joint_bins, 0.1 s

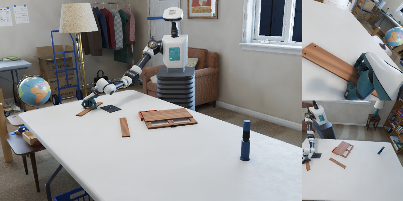R joints 48 27 45 -16 -79 88, 544 -597 -3, 12 -2 -99, -18 -98 0, 29, tips 16 16 107, 16 78 107, 6 43 74, -10 40 66, -21 39 59. Torso joints 259. Base. Camera 2541 210 692, -94 -16 -29, -16 99 -4

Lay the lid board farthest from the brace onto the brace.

127 128 130 128 127 128 27 128 132 127 129 124 126 128 128 128 128 128 128 129 127 127 128 128 128 128
